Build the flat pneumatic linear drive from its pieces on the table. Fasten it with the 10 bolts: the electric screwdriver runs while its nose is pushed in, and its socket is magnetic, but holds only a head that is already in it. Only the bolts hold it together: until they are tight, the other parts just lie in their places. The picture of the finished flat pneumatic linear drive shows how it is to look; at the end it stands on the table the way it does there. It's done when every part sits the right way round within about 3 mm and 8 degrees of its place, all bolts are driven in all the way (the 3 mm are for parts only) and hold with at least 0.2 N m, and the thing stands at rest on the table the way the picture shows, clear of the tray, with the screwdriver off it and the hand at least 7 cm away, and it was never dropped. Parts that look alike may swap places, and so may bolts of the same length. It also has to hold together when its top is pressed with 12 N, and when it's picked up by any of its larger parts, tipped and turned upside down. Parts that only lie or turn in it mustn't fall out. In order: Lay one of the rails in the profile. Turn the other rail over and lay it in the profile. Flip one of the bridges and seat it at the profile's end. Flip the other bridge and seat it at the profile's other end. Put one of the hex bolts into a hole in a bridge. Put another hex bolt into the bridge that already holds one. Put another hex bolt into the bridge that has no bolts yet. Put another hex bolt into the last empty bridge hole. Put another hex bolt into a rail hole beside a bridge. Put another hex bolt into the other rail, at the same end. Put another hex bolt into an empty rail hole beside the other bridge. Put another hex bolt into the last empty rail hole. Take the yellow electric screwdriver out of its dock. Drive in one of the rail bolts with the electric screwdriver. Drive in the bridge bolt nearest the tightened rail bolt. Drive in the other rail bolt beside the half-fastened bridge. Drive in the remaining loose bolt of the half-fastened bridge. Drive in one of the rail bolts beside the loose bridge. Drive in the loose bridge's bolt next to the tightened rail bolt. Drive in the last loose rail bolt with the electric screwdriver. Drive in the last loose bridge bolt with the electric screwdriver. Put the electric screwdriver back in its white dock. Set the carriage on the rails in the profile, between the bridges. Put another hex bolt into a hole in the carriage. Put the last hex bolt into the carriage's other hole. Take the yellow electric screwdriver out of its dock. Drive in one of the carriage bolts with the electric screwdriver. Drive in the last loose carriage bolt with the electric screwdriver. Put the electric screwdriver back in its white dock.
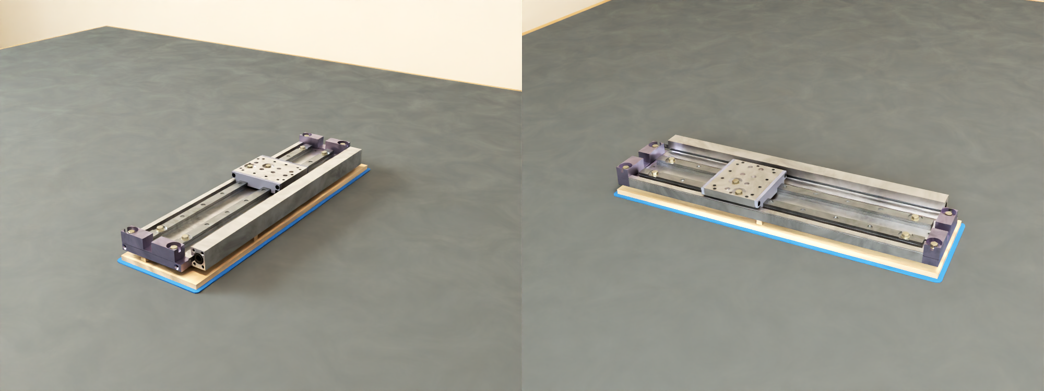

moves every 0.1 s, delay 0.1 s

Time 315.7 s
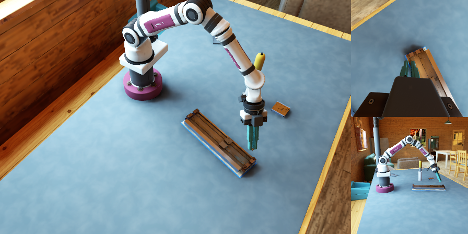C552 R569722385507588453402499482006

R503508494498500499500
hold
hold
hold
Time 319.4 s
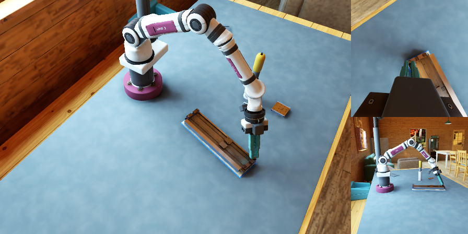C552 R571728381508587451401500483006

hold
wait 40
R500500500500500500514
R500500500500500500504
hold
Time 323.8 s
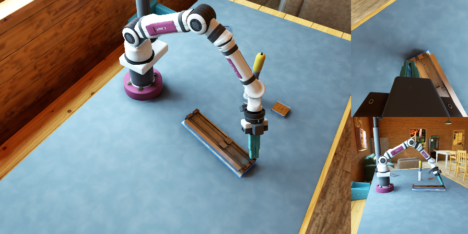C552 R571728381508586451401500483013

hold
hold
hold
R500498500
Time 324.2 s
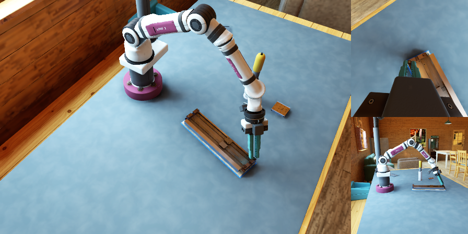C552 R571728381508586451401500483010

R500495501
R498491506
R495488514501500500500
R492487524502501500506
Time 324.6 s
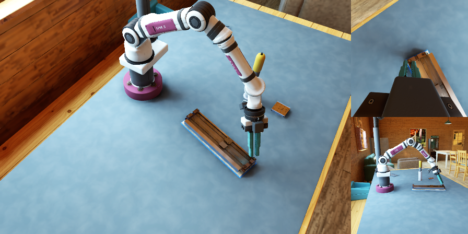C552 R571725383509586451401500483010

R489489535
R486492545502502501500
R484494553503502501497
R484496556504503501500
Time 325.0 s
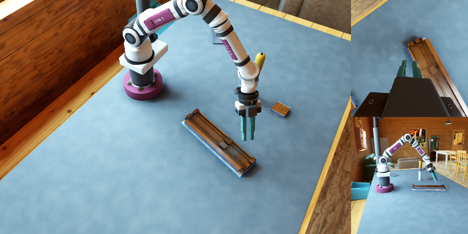C552 R566721398508588452401500485016

R484498557504503501500
R484499556504503501500
R484499556505503501500
R484499557505503501500
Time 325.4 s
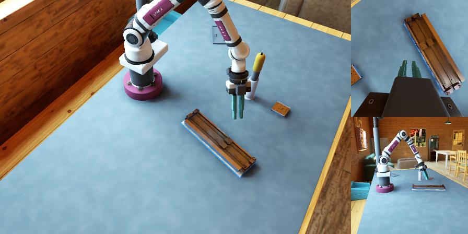C552 R559719422506589456401501488013

R485500557505503501500
R485500556505503501500
R487500556505503501500
R489501557505503501500
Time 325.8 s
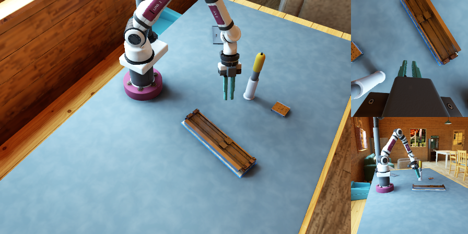C552 R553718445504592460400501492013

R490502558505503501500
R491502559505503501500
R493503558506503501500
R494504558506503501500
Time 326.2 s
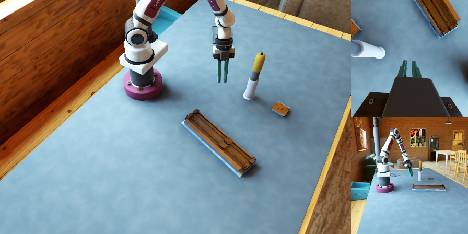C552 R548719472502594465400501497013

R496504559506503501500
R497503559506503501500
R498503559506503500500
R500504558505503500500
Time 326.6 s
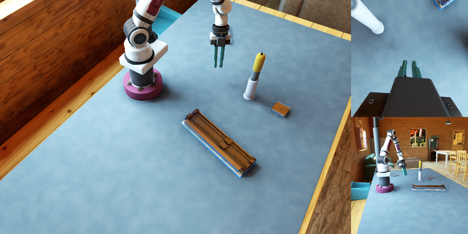C552 R547720493500595470400500501013

R501505559505503501500
R502506559505503501500
R504506558506502500500
R505506558506502500500
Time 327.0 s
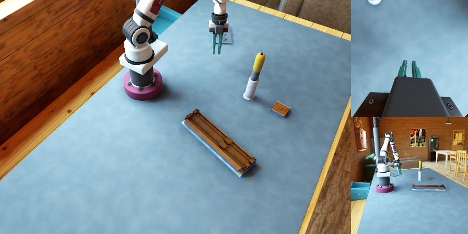C552 R548722520498597475400500505013

R506505557505503500500
R507506557505503500500
R508507558505502500500
R509509557504502500500
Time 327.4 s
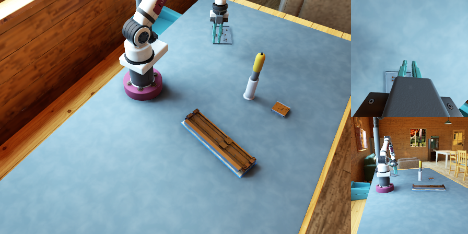C552 R550724540497598480400499509013

R509510554504502500500
R508511548504502500500
R507512538504501500500
R505511528
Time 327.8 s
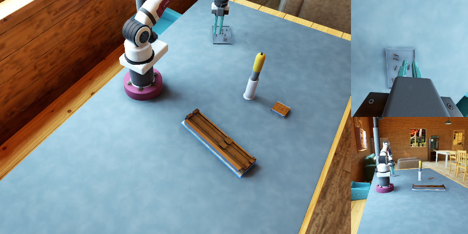C552 R553728561496598483401498512013

R503509517
R501507508502500499500
hold
R500501501
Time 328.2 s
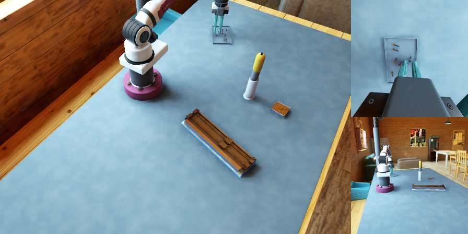C552 R554731567496599485401498512013

hold
hold
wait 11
R500500500500501500497
R499501501500501500506
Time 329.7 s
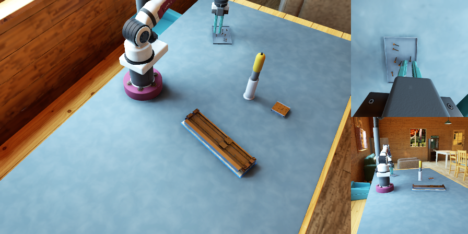C552 R554731567497599486401498512013

R498502502500501500500
R499503501500501500500
R500504500
R500504500
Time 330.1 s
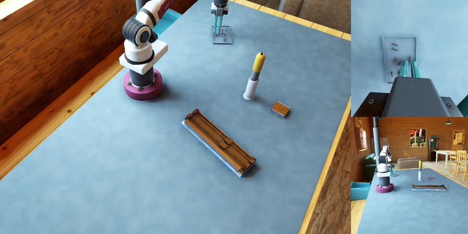C552 R554732567496599486401498513009

R500505500
R500504500
R500504500
R500503500
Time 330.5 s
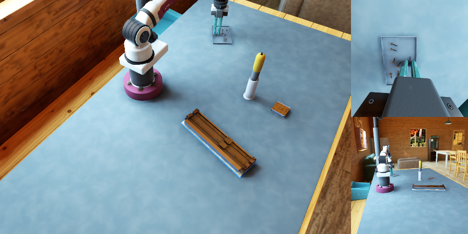C552 R554734567496599486401498513009

R500502500500500500491
hold
hold
hold
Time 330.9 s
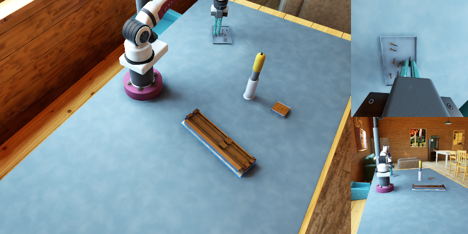C552 R554735567496599486401498513006

hold
R500498500
R500495500
R500491497
R499490493
R498491488
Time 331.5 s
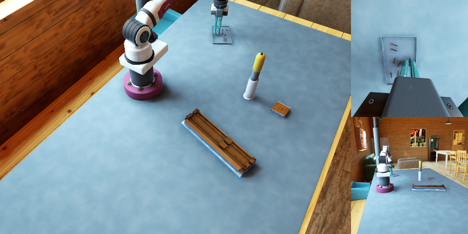C552 R554733567496599486401498513006

R498493485
R499496489
hold
hold
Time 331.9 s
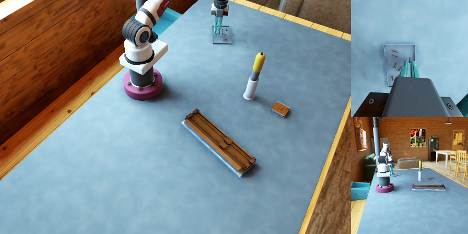C552 R553730562496599486401498513006

hold
hold
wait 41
R500499497
R500496492502501499500
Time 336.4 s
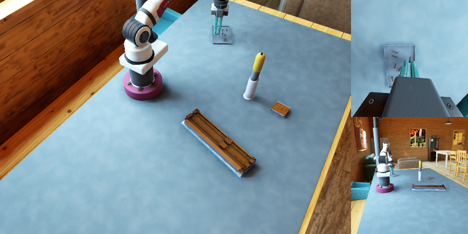C552 R553730562496599486401498513006

R501493484503502498500
R501489475504504496500
R501486465506505495500
R502485456507505495500
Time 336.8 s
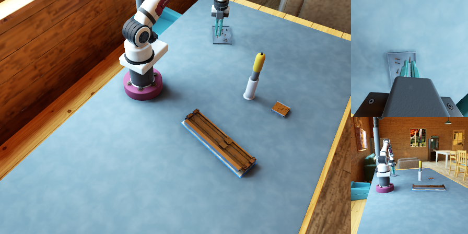C552 R553726554500600492402502517006

R503484451508506494500
R503484449508506494500
R503485448508506494500
R502487448508507494500
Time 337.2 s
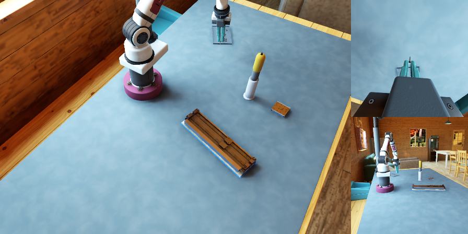C552 R555720533509599505404507526006

R501488448508507493500
R501489447507507493500
R501490447507506494500
R501491447508506494500
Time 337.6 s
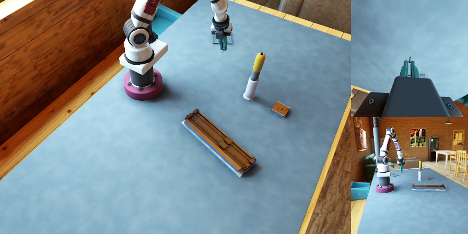C552 R555715512520597517408513536006

R502492447508507493500
R503494447508507493500
R503496447508507493500
R503497446508507493500
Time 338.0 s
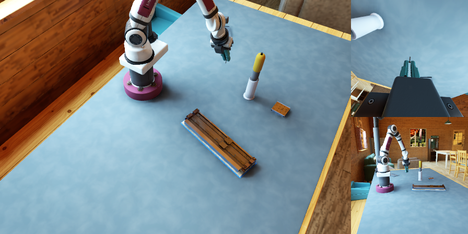C552 R556711490531591527413516547006

R503497446508506493500
R502497446509506493500
R502497447509507493500
R502498447508507493500
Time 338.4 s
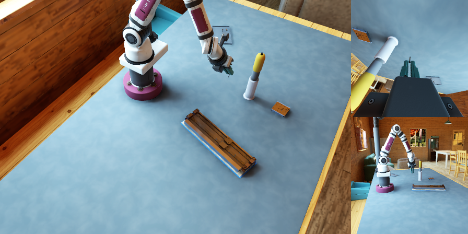C552 R557710467543583536419517557006

R503500447508507493500
R504500446509507493500
R504500446509507493500
R504500447509507492500
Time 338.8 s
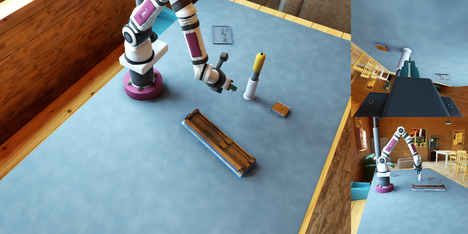C552 R558709445554573542427516566006

R504501447508507492500
R505502445508507493500
R505503444509507493500
R504505445509507492500
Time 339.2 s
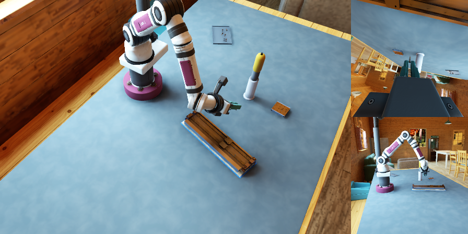C552 R560710423565561546435513575006

R503506445509508492500
R503507445509508492500
R503509446509508493500
R503510446508508493500
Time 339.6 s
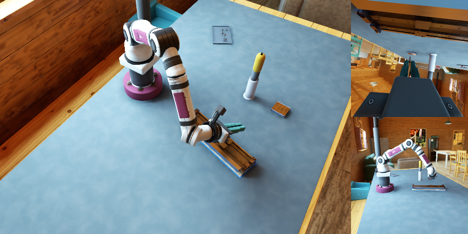C552 R561712400575547547443509582006

R503512448508507493500
R504514450508507493500
R504514458506507494500
R503514467504506495500
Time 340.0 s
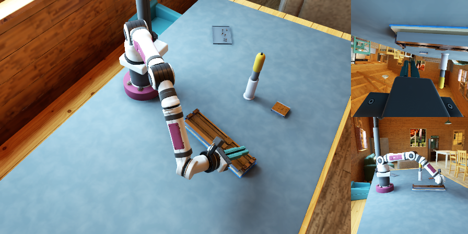C552 R562717379582535546450503587006

R501513479503504497500
R501510490
R500506496
R500503499500501499500
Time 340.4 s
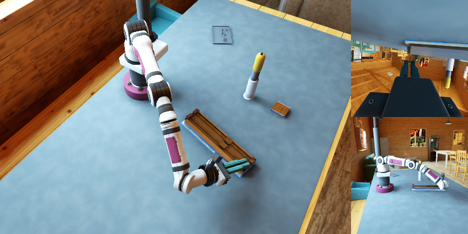C552 R562722372585530544454501589006

hold
hold
hold
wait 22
R501502500
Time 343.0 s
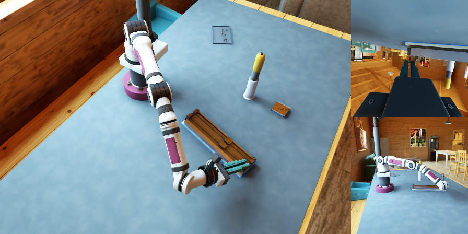C552 R562723372585530543455501589006

R501504500
R501505500
R500504499
R500504499
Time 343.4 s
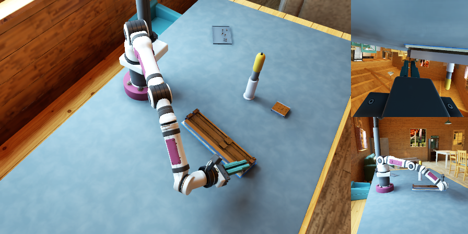C552 R563724372585530543455501589006

R500504500
hold
R500501500
hold
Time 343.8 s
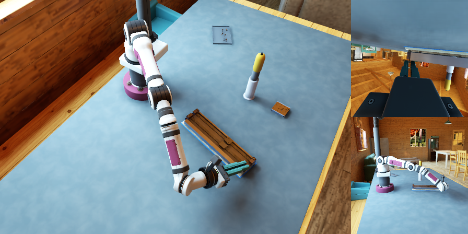C552 R563725371585530543455501589006

hold
hold
hold
hold
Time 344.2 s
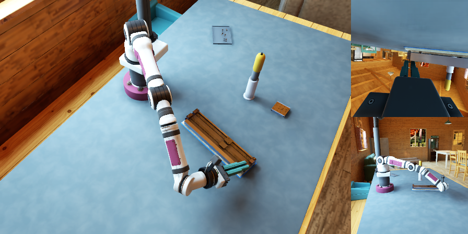C552 R562725371585530543455501589006

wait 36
R500500500500500500514
R500500500500500500504
hold
hold
hold
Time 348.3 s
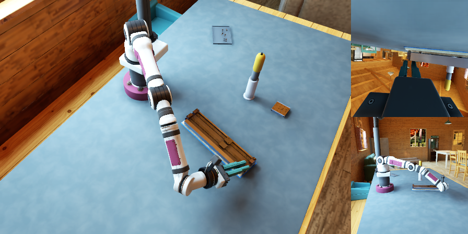C552 R562725371585530543455501589010

hold
R500498500
R500494501
R500490505499499501500
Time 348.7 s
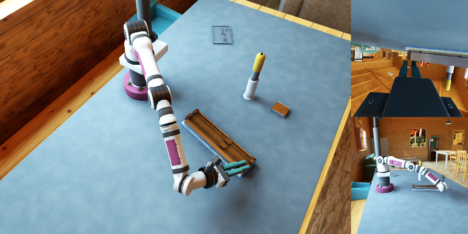C552 R562725371585530543455501589010

R500487513498498502500
R500484523497497503504
R501482535495496504500
R501482545494494505500
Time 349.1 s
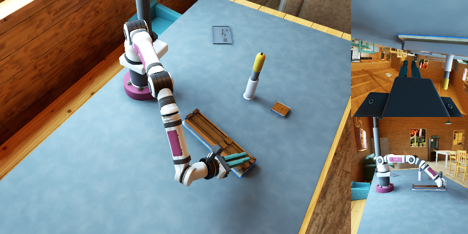C552 R563719378584534543453503588010

R501485552493493506500
R500488556493492507504
R500489557493492507504
R499490557493492507497
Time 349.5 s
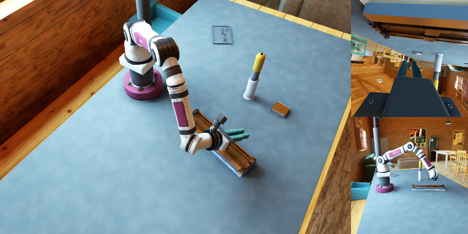C552 R563713400577545545446508584014

R500491557493492507500
R501493556493492507500
R501495557492492506500
R501497556492492506500
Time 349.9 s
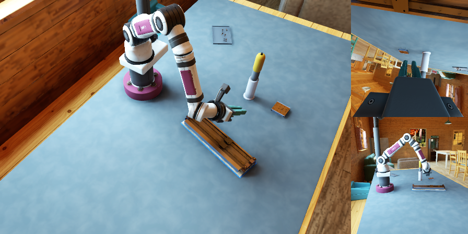C552 R563709426567559545437513576011

R501498556493492507500
R501499555493492507500
R501499555493492506500
R501500555493493506500
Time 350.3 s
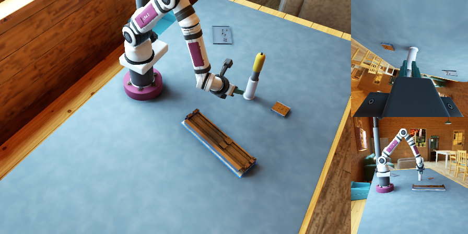C552 R563709446557569544429515569011

R500500556493493507500
R500500556492493507500
R500501556492493506500
R500502556493493506500
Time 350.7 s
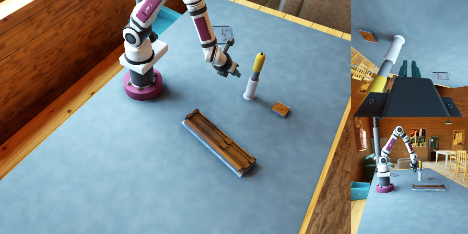C552 R563709470547579540422516560011

R501503555493493506500
R501503555493493506500
R500503555493493506500
R500504555493493506500
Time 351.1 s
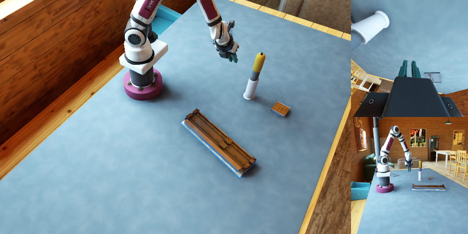C552 R563711495534588533414514550011

R501505554493493506500
R502505555493494506500
R502506556493494506500
R501506556493493506500
